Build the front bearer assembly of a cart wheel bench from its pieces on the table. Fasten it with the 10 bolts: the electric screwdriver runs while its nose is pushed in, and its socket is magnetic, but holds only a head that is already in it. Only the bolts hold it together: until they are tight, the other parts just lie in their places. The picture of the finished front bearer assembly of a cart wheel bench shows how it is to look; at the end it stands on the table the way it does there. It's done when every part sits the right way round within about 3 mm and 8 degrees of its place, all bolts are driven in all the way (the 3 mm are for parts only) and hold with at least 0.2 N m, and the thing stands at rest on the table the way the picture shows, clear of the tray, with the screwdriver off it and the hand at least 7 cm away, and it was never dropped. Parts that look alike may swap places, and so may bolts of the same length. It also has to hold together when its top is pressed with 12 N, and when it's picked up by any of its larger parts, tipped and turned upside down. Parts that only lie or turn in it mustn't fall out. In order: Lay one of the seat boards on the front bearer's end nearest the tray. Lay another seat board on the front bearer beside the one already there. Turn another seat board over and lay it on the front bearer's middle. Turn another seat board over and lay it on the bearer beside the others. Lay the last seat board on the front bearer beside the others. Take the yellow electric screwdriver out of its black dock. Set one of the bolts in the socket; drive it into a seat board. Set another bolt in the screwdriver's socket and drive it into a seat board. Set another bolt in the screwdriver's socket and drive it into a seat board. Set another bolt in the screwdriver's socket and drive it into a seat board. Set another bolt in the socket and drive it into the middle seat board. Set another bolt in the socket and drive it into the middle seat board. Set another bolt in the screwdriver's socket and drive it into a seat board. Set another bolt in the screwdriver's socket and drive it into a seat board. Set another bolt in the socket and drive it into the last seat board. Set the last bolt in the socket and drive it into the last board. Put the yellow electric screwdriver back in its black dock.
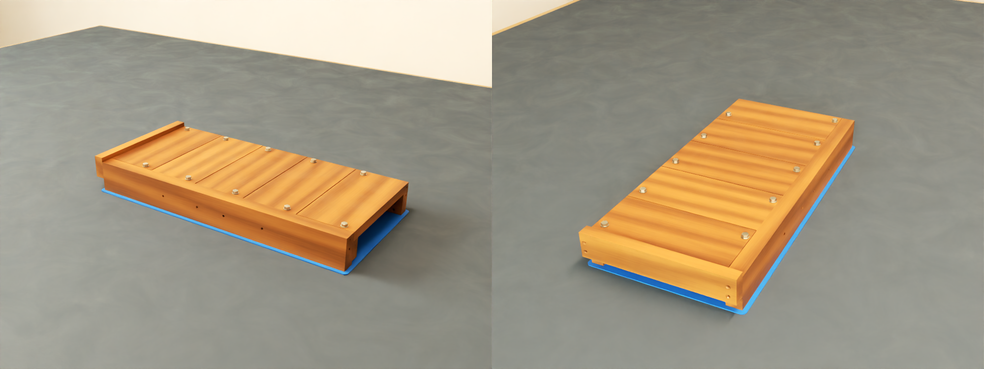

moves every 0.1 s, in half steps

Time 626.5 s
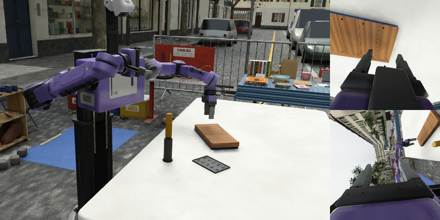C516 R485539553560500580499600501074e382574539 L565634691502600499479501598069e520577763

L473440453500492500500
L462440431500490500500
L453446413500486500500
L446450402499484502500
L442454395499484502500
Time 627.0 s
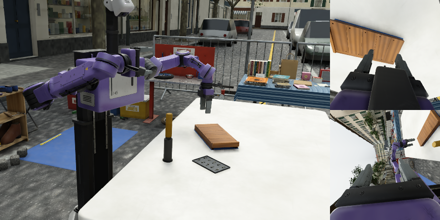C516 R485539553560500580499600501074e382574539 L556622675502600500470501595064e527560755

L439454391499484502503
L437456391499484502500
L434456392499484502495
L436456393498484499500
L438454393498484499500
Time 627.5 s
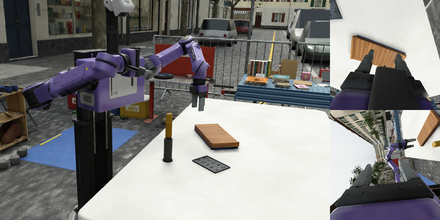C516 R485539553560500580499600501074e382574539 L543613652502600501459500591062e531538734

L440454394497482501500e495438399
L441456392497482501500
L441456392497484501500
L442454395497484501500e480458401
L441454397497484501500
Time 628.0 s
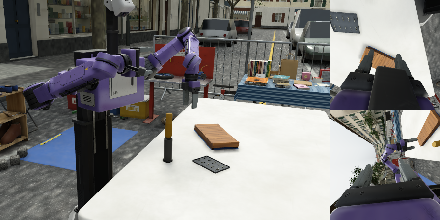C516 R485539553560500580499600501074e382574539 L530603630502600501448500585062e529525712

L443454399497484501500
L443454399498484499500
L441456397498484499500e460480405
L439460396500484500500
L439464396497484501500
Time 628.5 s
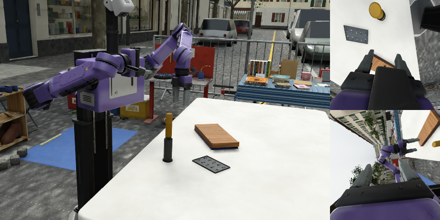C516 R484539553560500580499600501074e382574539 L518594608502600501438500578062e521520691

L443472403497488501500
L450484414497490501500
L457496425
L464506436
L473510449
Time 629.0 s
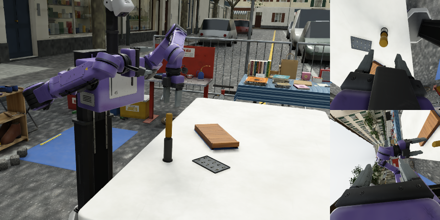C516 R484539553560500580499600501074e382574539 L507592591501600501434500575062e512521674

L481508462
L489504477
L495502490
hold
hold
hold
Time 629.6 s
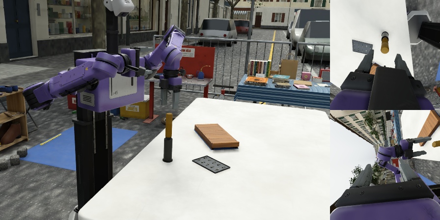C516 R484539553560500580499600501074e382574539 L506593587501600500434501575062e510522670

hold
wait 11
L500504500e506504500
L499510502
L499526502
L499540502
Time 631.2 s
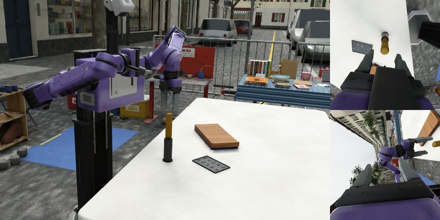C516 R484539553560500580499600501074e382574539 L505596587501600500434501575062e511523670

L502558501
L502572501
L502578501
L502578501
L500566500e511526485
